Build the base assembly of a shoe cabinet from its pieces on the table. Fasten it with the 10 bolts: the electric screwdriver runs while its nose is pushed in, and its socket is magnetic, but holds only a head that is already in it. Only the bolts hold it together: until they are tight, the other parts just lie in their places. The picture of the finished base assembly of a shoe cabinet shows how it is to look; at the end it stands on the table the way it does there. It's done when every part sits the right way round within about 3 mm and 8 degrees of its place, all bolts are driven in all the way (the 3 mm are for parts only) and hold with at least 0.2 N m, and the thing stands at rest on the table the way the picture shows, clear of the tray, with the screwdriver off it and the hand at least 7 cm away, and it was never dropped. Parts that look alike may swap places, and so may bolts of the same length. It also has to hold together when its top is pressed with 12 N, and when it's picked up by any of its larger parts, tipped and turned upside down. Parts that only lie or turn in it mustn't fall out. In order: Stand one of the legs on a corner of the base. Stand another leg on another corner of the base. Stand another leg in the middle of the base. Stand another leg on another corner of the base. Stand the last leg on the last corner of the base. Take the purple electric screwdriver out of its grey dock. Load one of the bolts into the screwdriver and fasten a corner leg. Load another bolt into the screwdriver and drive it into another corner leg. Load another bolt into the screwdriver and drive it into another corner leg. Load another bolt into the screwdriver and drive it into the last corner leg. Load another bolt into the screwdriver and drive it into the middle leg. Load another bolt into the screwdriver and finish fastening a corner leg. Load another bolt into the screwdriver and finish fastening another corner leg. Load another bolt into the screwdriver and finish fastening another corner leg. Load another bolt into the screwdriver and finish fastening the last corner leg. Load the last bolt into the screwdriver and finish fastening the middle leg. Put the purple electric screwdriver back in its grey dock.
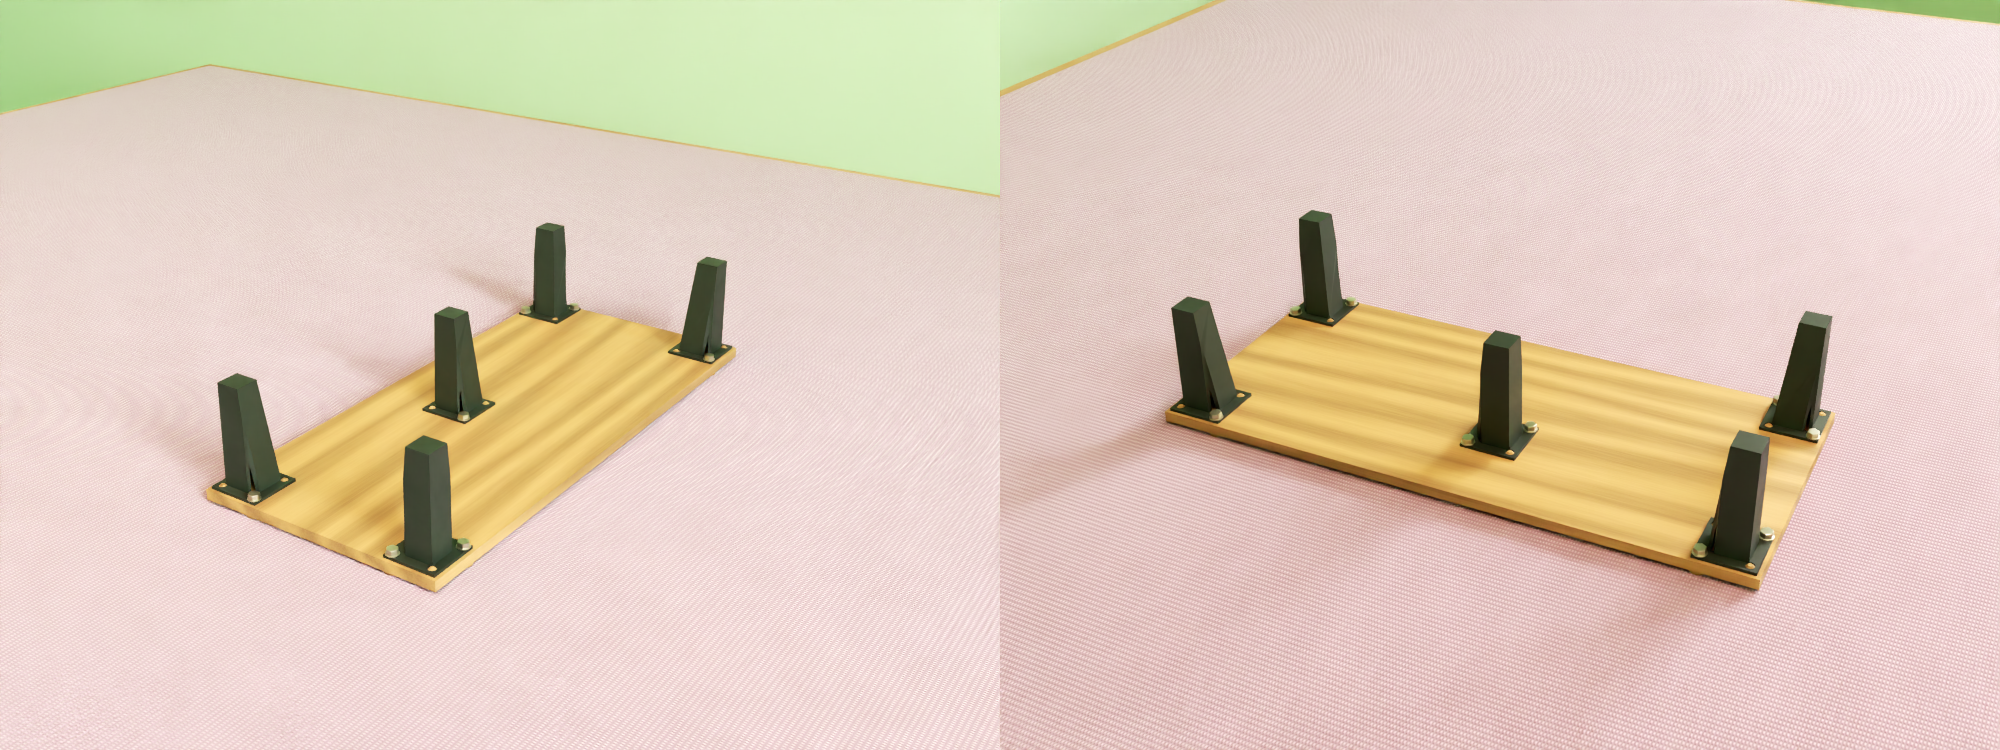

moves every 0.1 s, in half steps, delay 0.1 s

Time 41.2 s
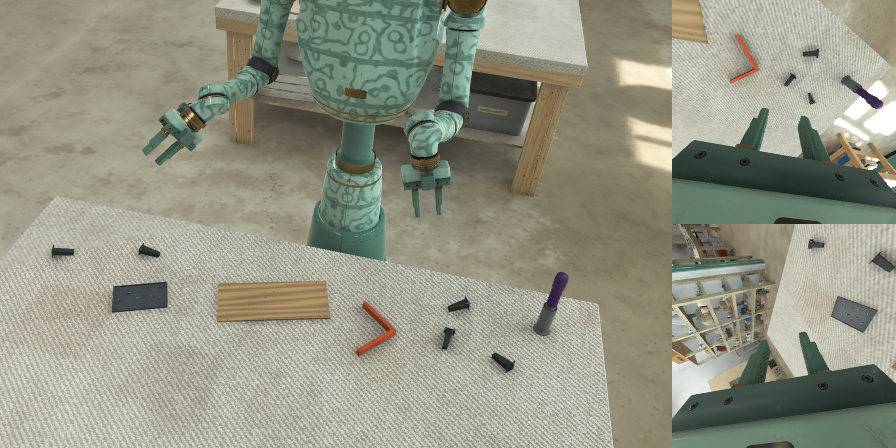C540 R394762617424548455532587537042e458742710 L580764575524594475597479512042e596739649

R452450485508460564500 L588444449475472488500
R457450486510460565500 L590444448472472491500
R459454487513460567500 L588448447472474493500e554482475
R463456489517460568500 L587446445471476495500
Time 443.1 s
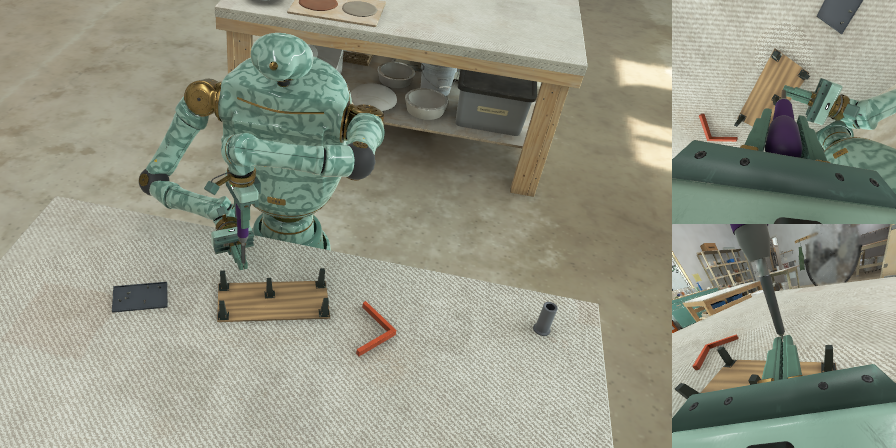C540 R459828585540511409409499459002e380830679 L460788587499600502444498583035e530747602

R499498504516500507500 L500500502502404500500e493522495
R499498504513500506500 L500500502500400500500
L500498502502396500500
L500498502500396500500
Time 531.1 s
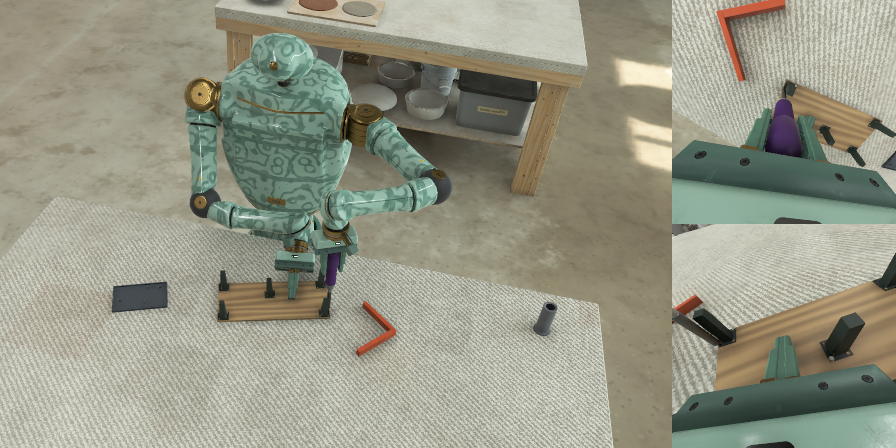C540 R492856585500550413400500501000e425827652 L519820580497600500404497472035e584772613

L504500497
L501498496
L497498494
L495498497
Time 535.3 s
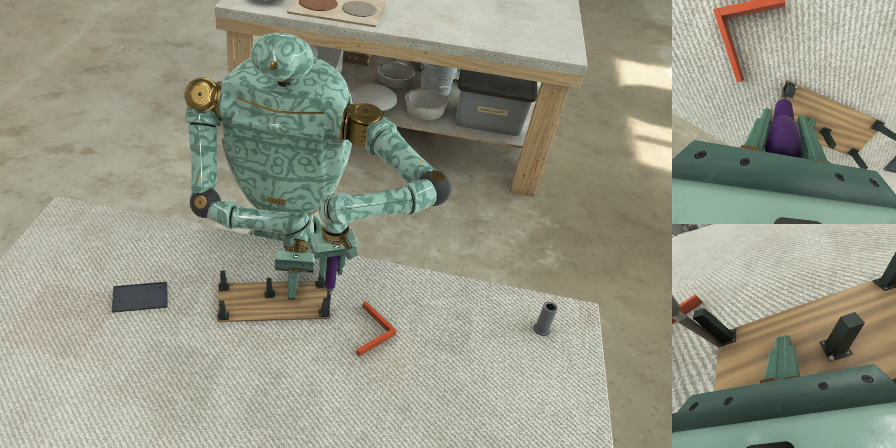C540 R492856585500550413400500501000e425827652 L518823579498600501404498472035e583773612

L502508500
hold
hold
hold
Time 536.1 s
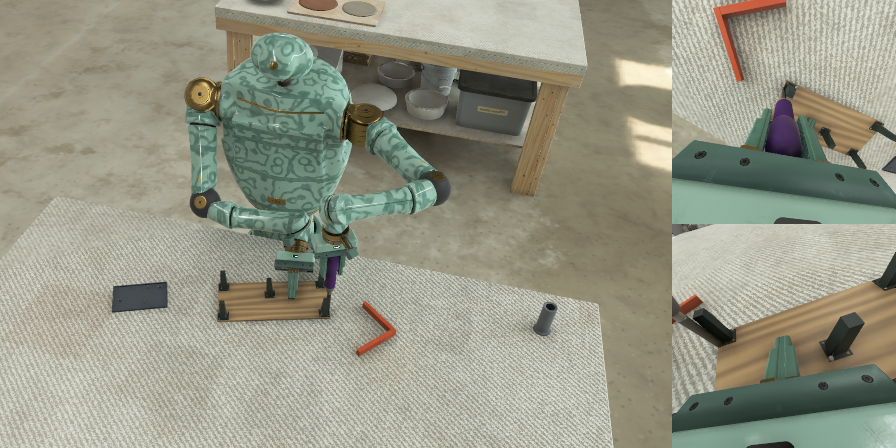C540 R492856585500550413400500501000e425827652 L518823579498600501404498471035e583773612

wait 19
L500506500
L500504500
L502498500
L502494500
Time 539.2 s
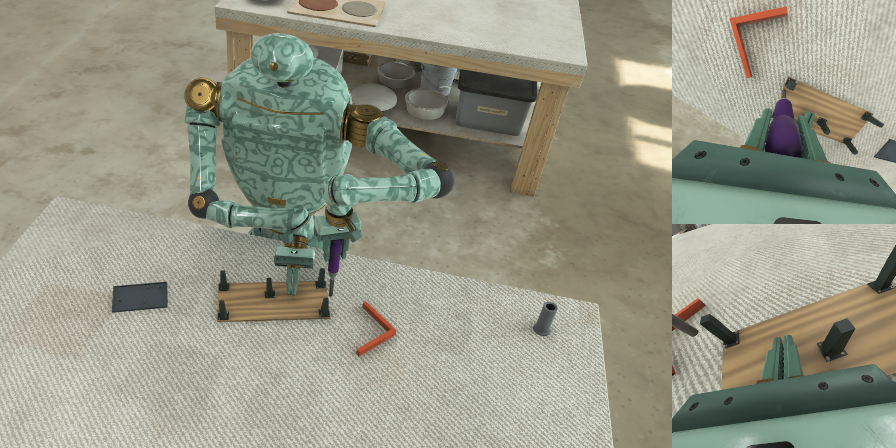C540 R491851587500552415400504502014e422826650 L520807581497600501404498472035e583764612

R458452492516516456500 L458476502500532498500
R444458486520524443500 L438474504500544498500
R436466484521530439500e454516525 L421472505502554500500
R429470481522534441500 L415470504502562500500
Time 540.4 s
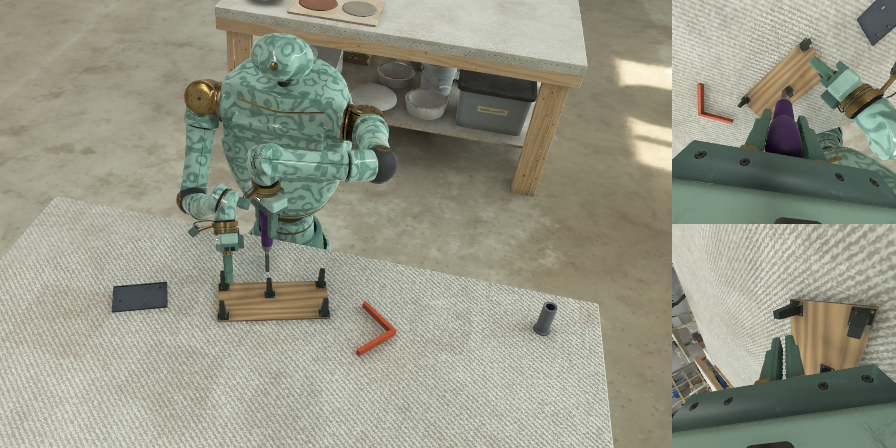C540 R445838579509577437488563576006e413835664 L471789583501600503440498580035e537745602

R413516490528560474500 L452482507499534504500
R411516492528560476500 L471488506498520502500
R412518496529560480500e472478473 L488492502500510502500
R412518496531562482500
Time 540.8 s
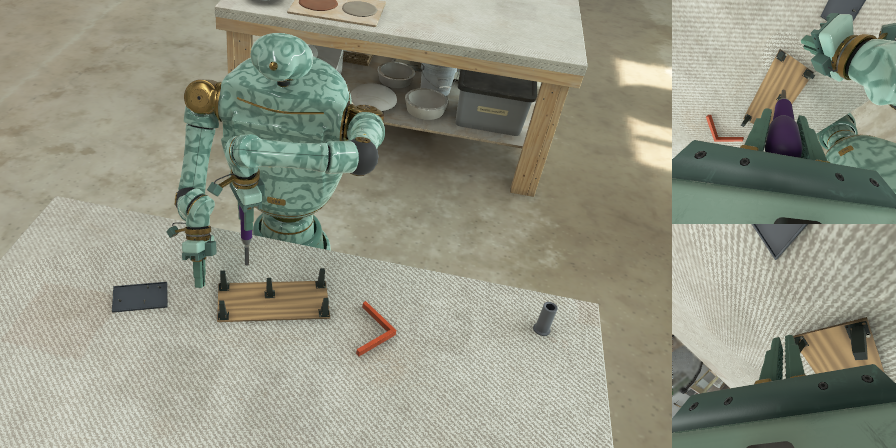C540 R426842578501588453535544583006e410832659 L461786584501600502460498592035e530743603

R414520496531564482500
R418520497532564484500 L500498502
R421522501530564488500e469466467
R423520504531564490500
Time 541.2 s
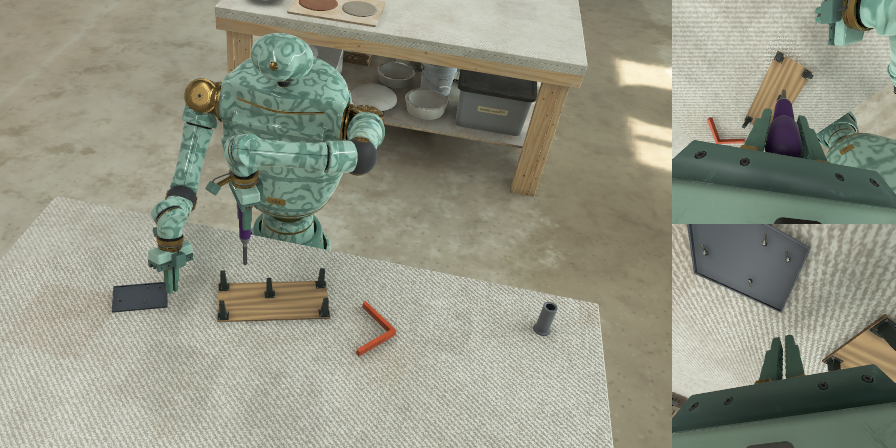C540 R408846577496597476575519564006e404825652 L461786584500600503460498592035e530743603

R430518505529560493500
R443514502526552495500
R462508503518538497500
R478502502510522498500
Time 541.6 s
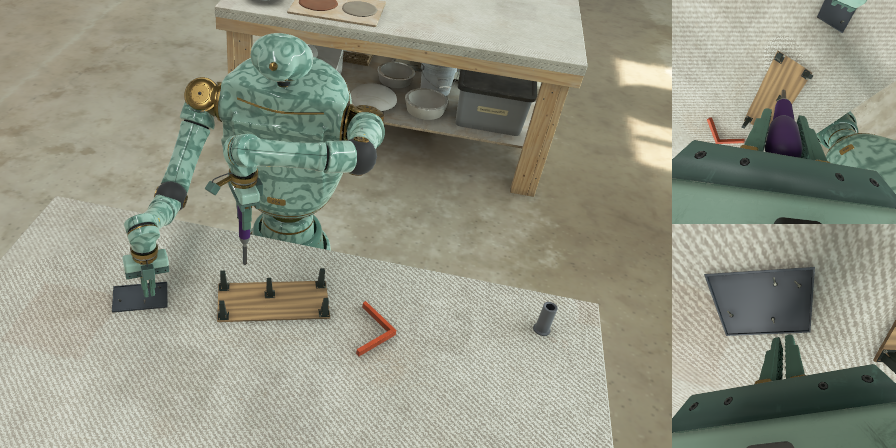C540 R395850578496600499596504529006e401818646 L461786584500600503460498592035e530743603

R488500502504510499500
hold
hold
hold
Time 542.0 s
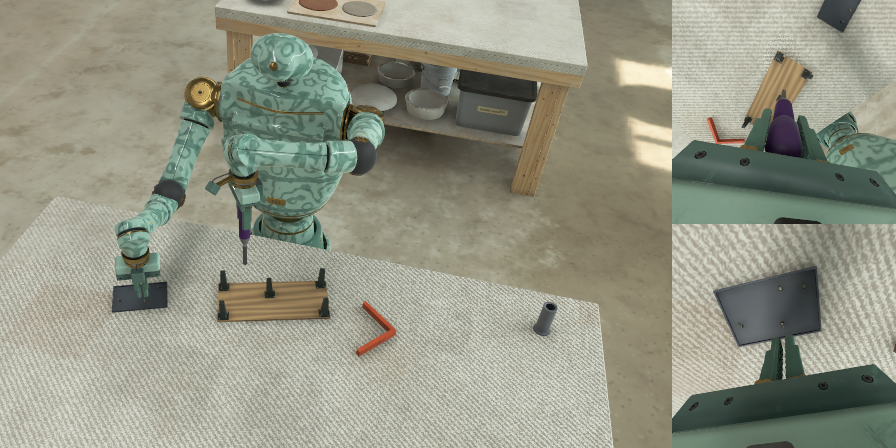C540 R393850578497600502597502522006e400817645 L461786584500600503460497592035e530743603

hold
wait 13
R500502502
R500510502
R500520502
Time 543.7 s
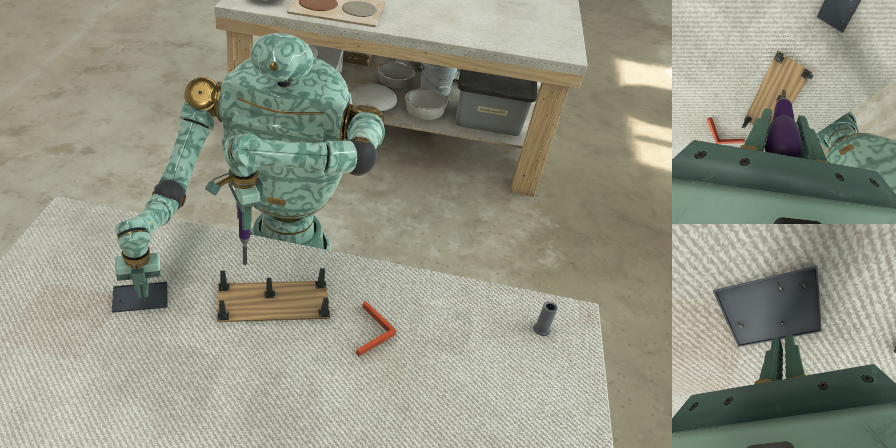C540 R393851578497600502597503523006e401817645 L461786584500600503460498592035e530743603

R501530504
R501534504500498500500
R500532502e509510506
R500524502
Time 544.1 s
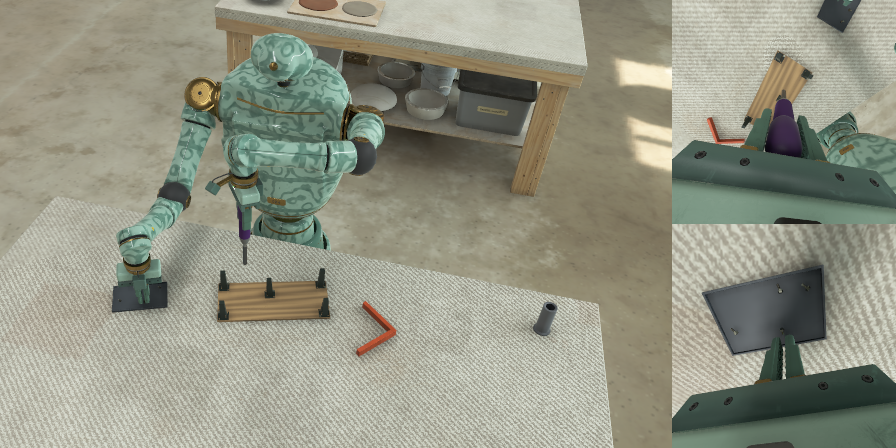C540 R393858578497600502597502523006e404819646 L461786584500600503460497592035e530743603

R500516502
R500508502
R500504502
hold
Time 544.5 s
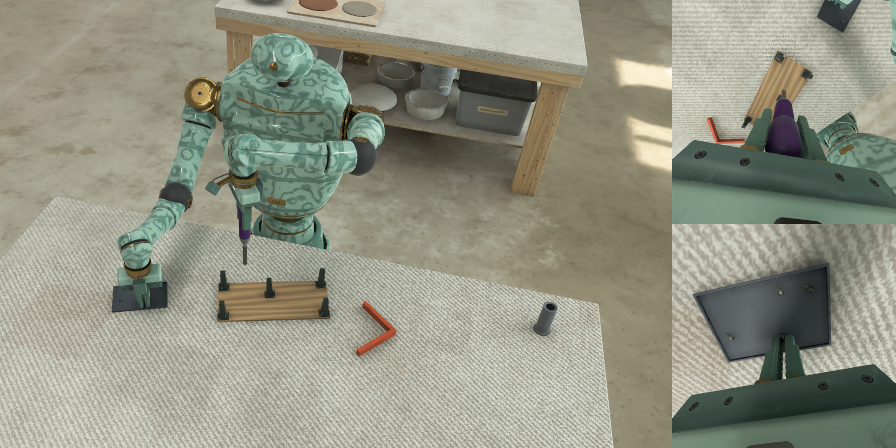C540 R393861578497600502597502523006e405820647 L461786584500600503460498592035e530743603

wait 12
R500502502500500500494
hold
hold
hold
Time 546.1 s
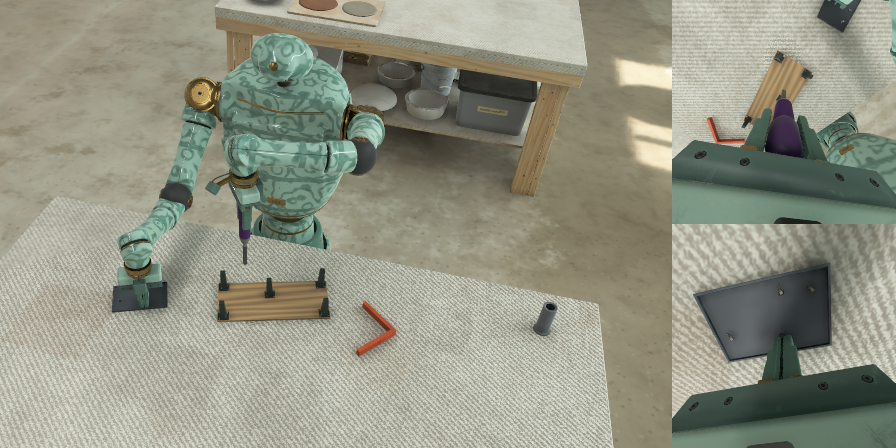C540 R393861578497600502597503523001e405820647 L461786584500600503460498592035e530743603

hold
hold
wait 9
R500500502
R500494502
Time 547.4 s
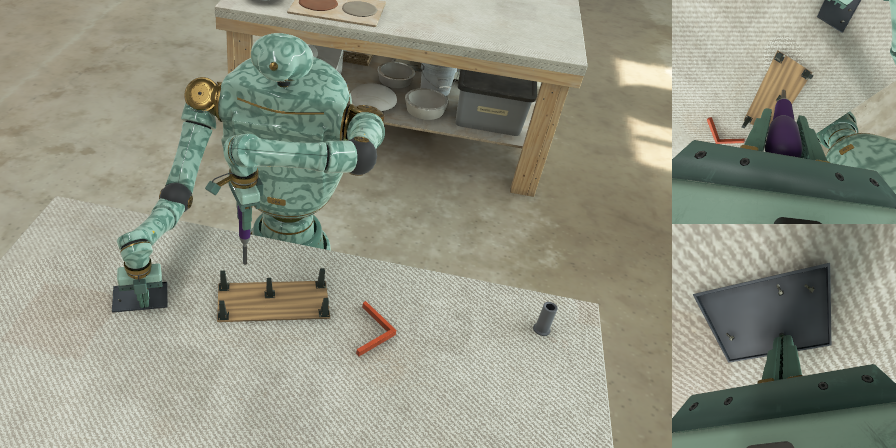C540 R393861578497600502597503523002e405820647 L461786584500600503460498592035e530743603

R500486502
R503472504499498504500
R505462503498494511500
R509462506496486521500
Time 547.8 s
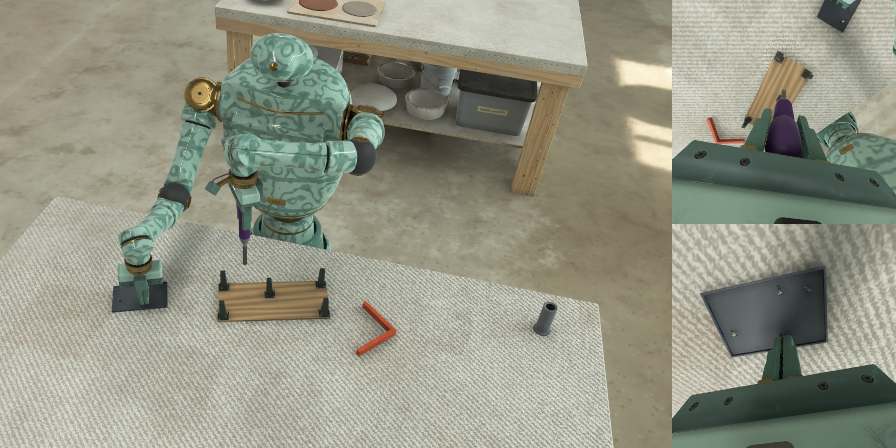C540 R393856579493600501597506525002e403820647 L461786584500600503460497592035e530743603

R514466508492480532500
R520476510488472545500e491522528
R527482513488464553500
R531484515488460557500
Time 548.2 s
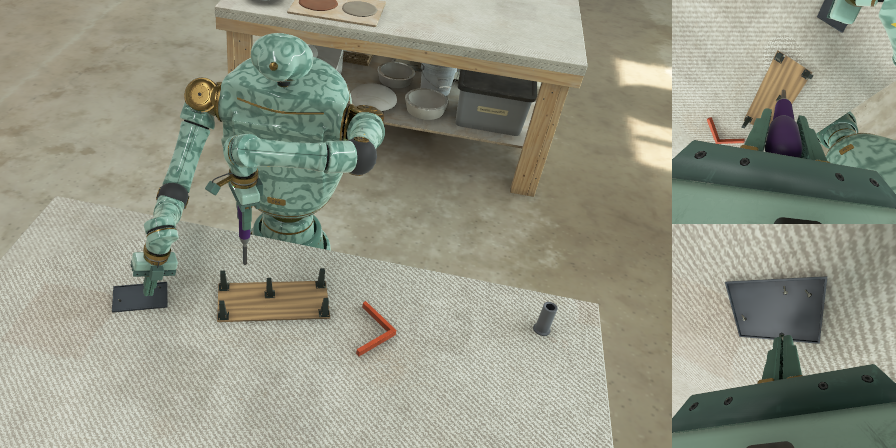C540 R397850581463592488582538542002e401824653 L461786584500600503460497592035e530743603

R533482514489458559500
R533480512489458559500e491520528
R535480512491458559500
R537480511493458558500
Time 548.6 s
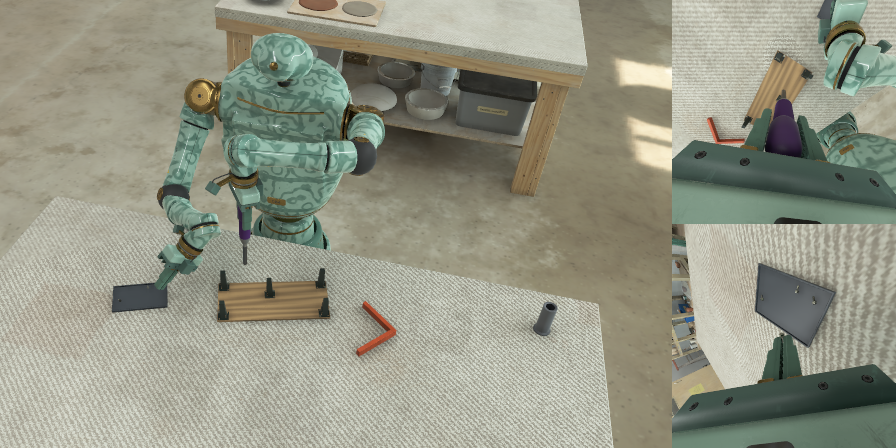C540 R402847583438571468548567556002e400828658 L461786584500600503460497592035e530743603

R541478511493456558500
R543478510495454558500e485510527
R545476510495452558500
R547478510496452556500
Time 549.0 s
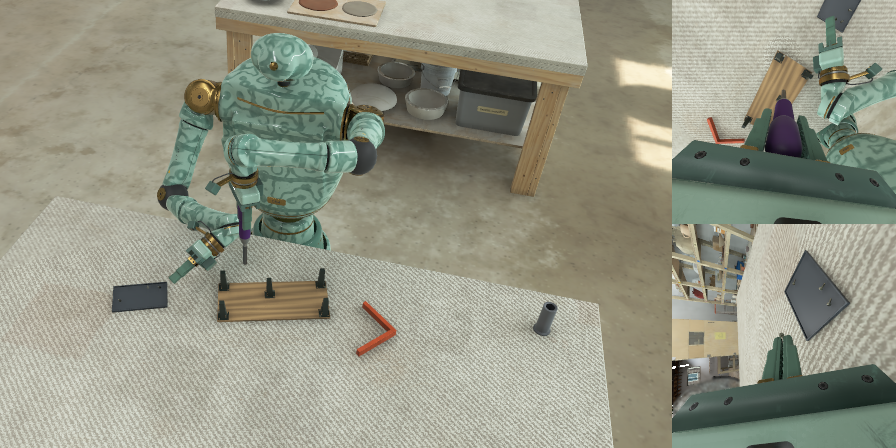C540 R412841585429535438487580559002e397832665 L461786584500600503460497592035e530743603

R551480511496452556500
R553480510496450556500e462494515
R555480512498450553500
R557480514499448551500
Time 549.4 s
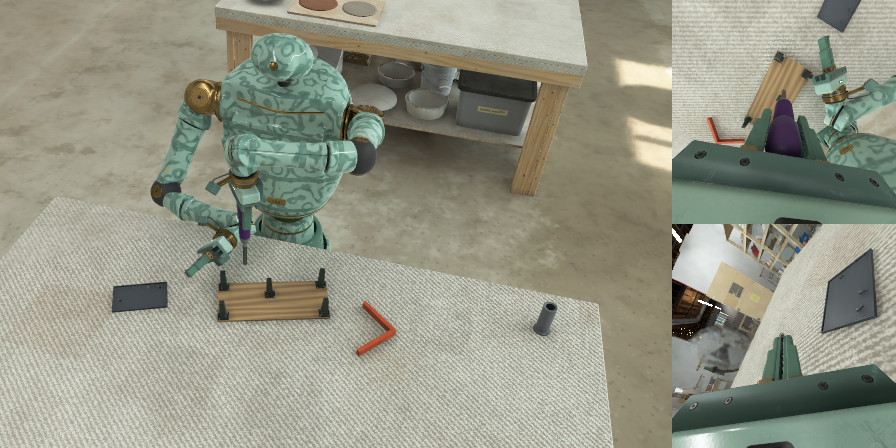C540 R423837587448507415437564544002e390831669 L461786584500600503460497592035e530743603

R560480515499446551500
R563482519499444551500e445466500
R563484519501444549500
R563484521502444544500
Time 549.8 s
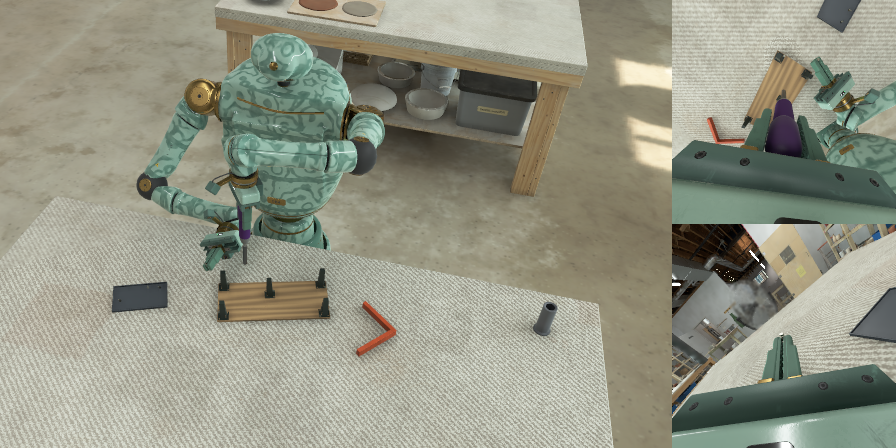C540 R435833590481495402409538516002e382827670 L461786584500600503460498592035e530743603

R565484520502442542500
R564484518501444538500
R560488515502448534500e460440473
R551488501503458526500
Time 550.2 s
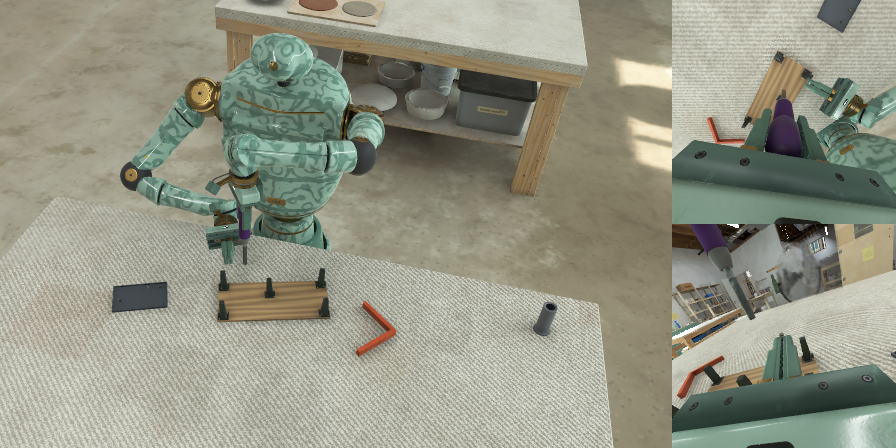C540 R451830594527498404404506473002e370815666 L461786584500600503460498592035e530743603

R543486482503470516500
R533486469501484508500
R522486463
R513490469
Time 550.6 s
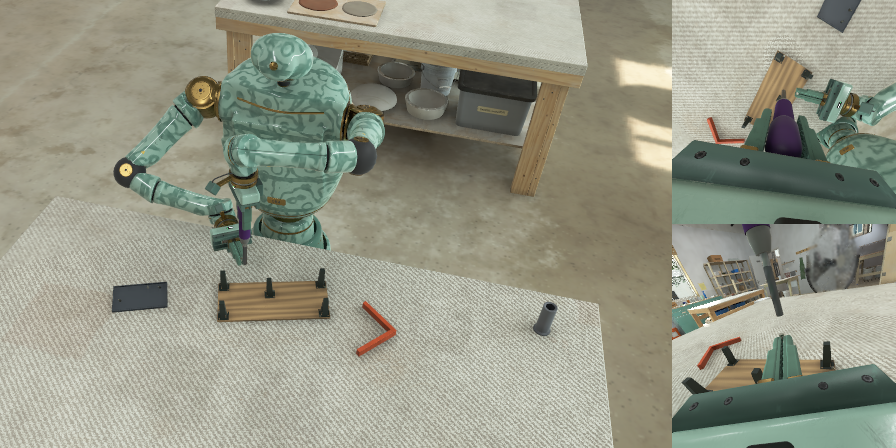C540 R458827588541502409409499459002e371809659 L461786584500600503460498592035e530743603

R508494480
hold
R500498498
hold
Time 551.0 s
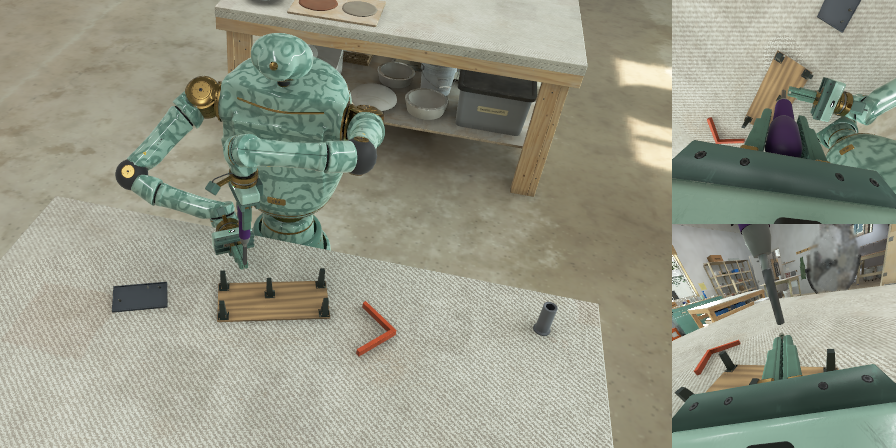C540 R459827585541502409409499459002e372809658 L461786584500600503460498592035e530743603

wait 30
L499498504
L498500509
L496500513
L497500515
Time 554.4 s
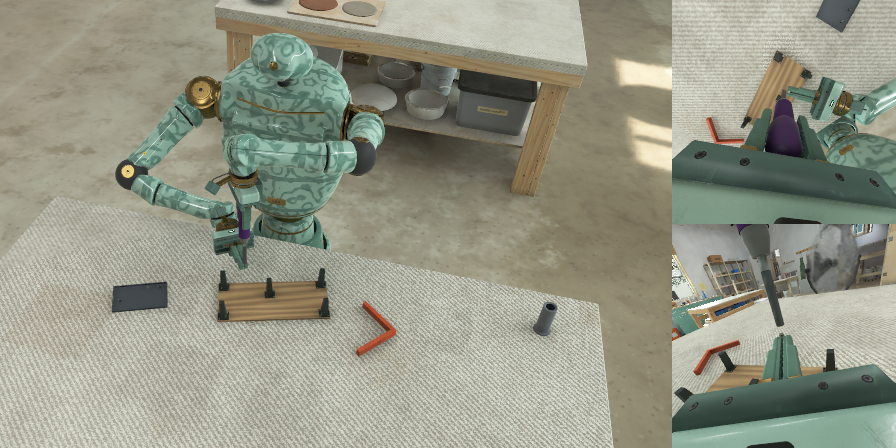C540 R459827585541502409409499459002e372809658 L460786585500600503460498592035e530744603

L498502511
L499504506
L500504502
L500502502
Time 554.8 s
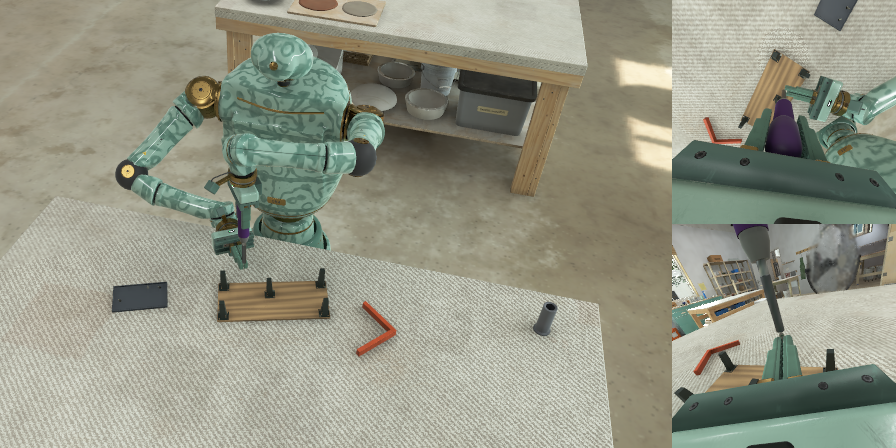C540 R459827585541502409409499459002e372809658 L460788586500600503460497592035e530744602

L500502502
L499502504
L499500506
L498500509
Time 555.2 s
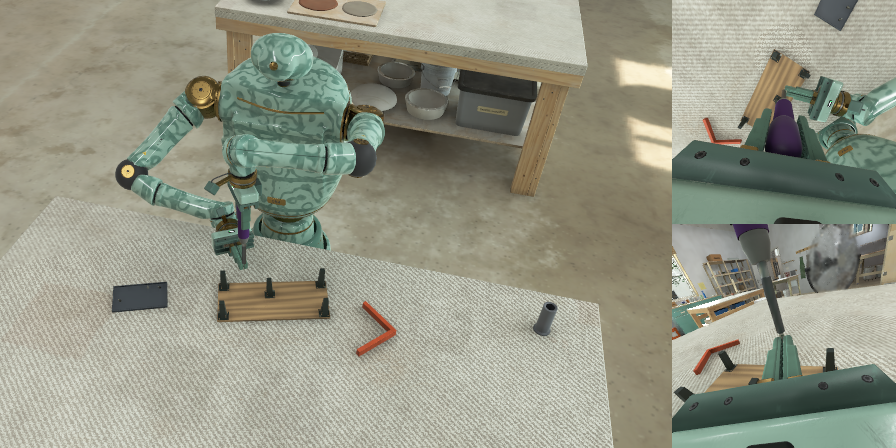C540 R459827585540502409409499459002e372809658 L460788587500600503460498592035e530745602

L499500506
L501500506
L501500504
L496500503
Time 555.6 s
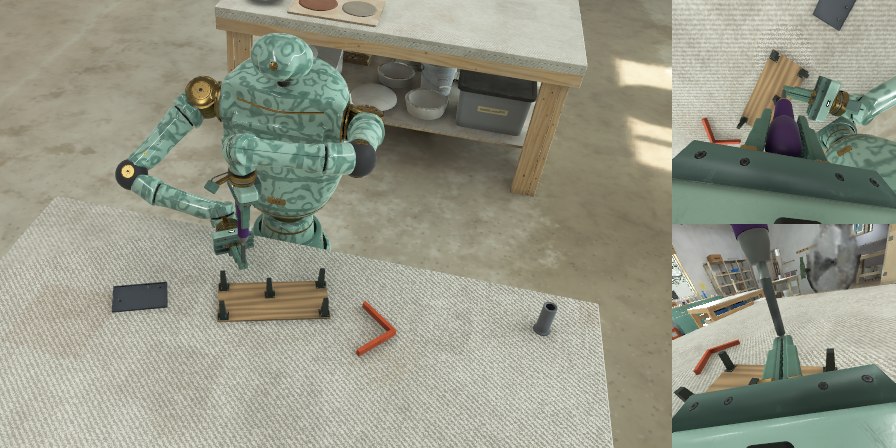C540 R459827585541502409409499459002e372809658 L460788587500600502460498592035e531745602

R500496502502500502500 L496500501
R500496502507498503500 L498500500500500500500
R503496504511498506500 L502500500500480502500
R503498504514500508500 L502500502500442502500e501516496
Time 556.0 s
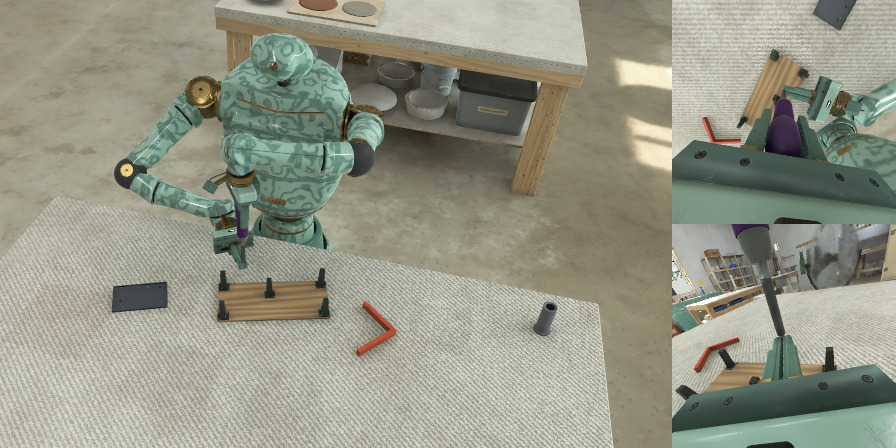C540 R459827586541506409409499459002e371807657 L459788587501600503459498591035e529744602

R501498504516500507500e497472482 L500500500500414500500
R499498504515500505500 L500500500498402500500
R498500502513500506500 L500502500498396502500
L500496500498396502500
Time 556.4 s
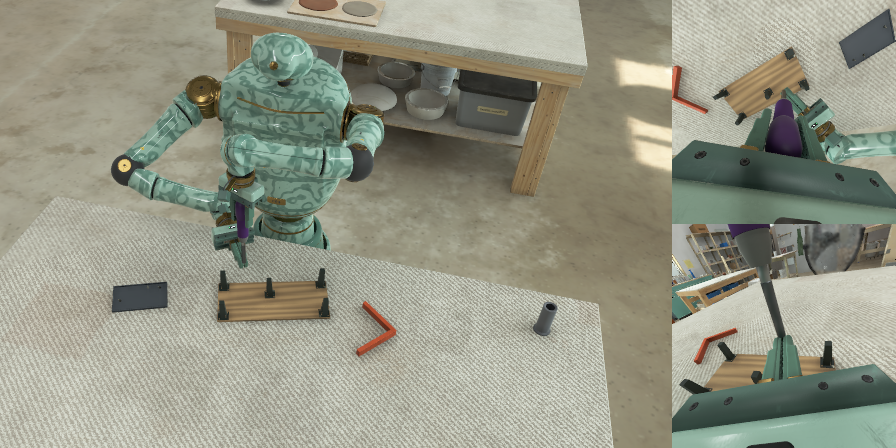C540 R459827586540520411409499459001e370801653 L459788587499600502408498540035e529749601

L500496502500398500500
L498498502500398500500
L498498500498420500500
L500498502498460502500
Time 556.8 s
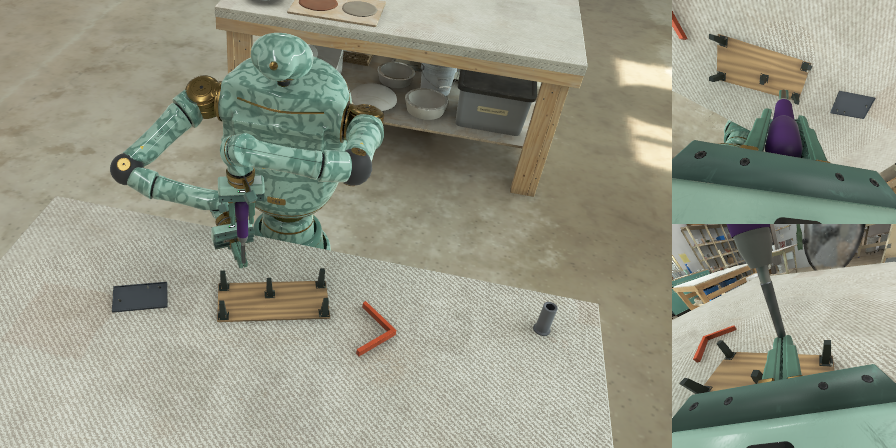C540 R459827586540521411409499459001e370801653 L459788587499600501404499471035e528751601

L500498502
hold
hold
hold
hold
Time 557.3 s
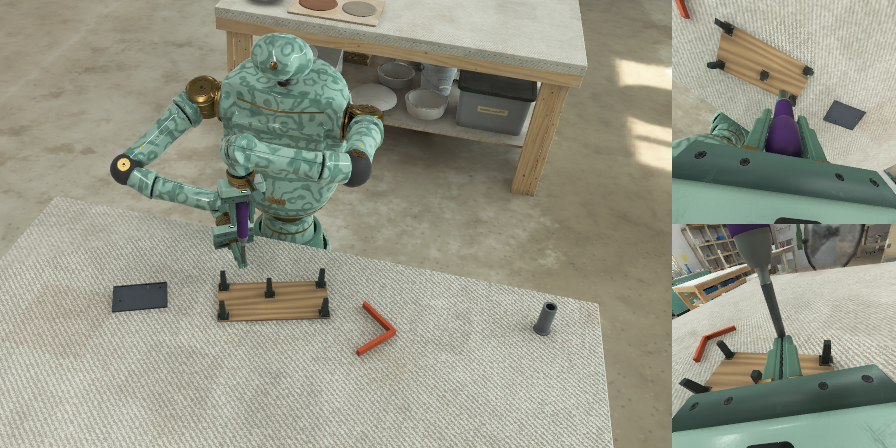C540 R459827586540521411409499459002e370801653 L459789587498600501406499467035e528752601

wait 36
R500500502500500500514
R500500502500500500507
hold
hold
hold
hold
hold
hold
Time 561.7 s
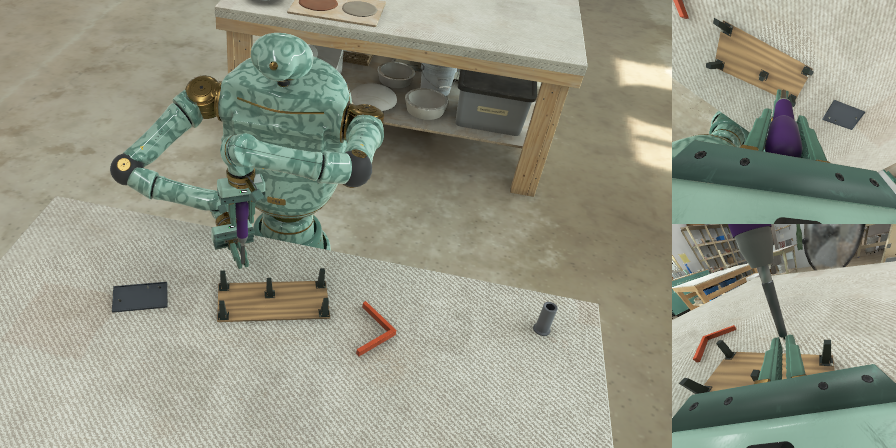C540 R459827586540521411409499459007e370801653 L459789587498600501406498467035e528752601

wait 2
R500498502
R499498506
R496500513 L500496502
R494504521498504500500 L500492502
R496512523496510501500 L500490500
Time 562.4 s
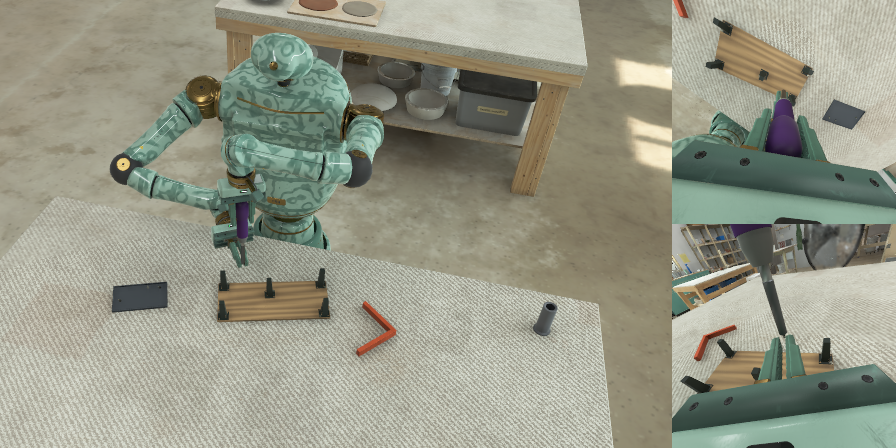C540 R459827588539521411409499459007e370801654 L459788587497600501406498467035e528752601

R504524520494520501500 L499490494500506500500
R514538512497532505493 L495496487500516500500
R524554498505542507500e593568476 L493508473500528500500
R532562486518542507500 L488522459500540500500
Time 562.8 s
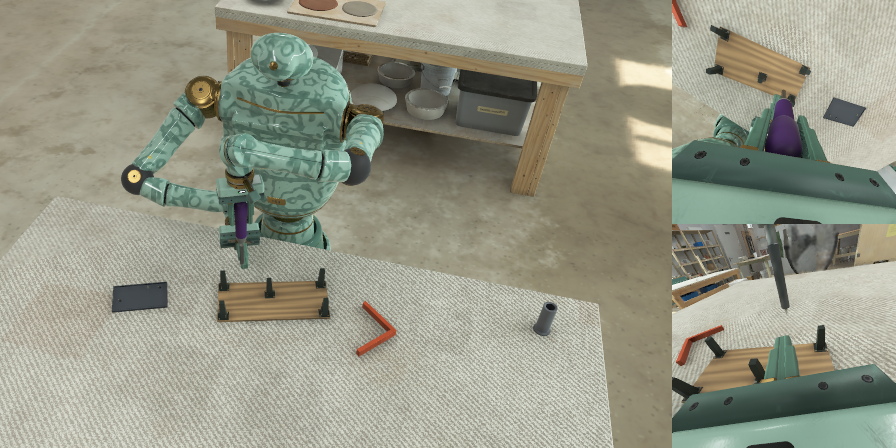C540 R461836591518521404402496480000e382814653 L458788584498600501402498478035e527751601

R532568478533536504500 L486538446500552500500
R528566474540528499500 L483546442498556500500
R522558478537518493500 L483550440498558500500
R515548483527508493500e529502491 L484550448498552500500
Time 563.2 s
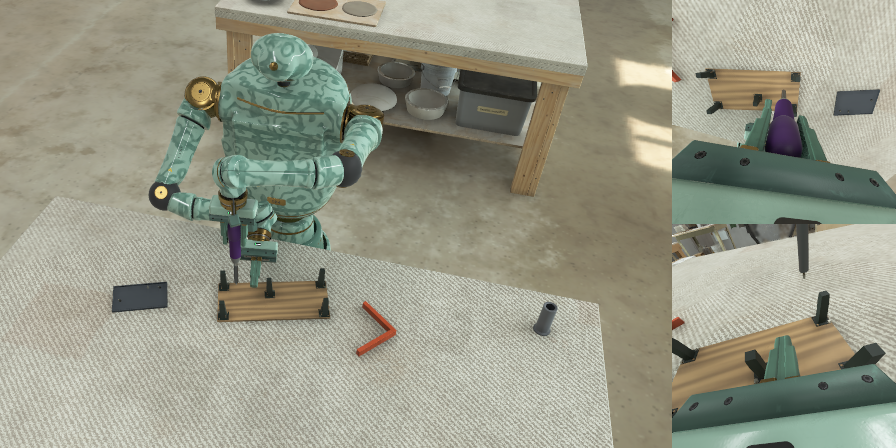C540 R466848586499542409400497499000e396819649 L455797573498600502401498513035e522753602

R506538487515502495500 L485550462498540500500
R500526492 L487552476498528500500
R499518496 L492552489
R502510498 L496550499500506500500
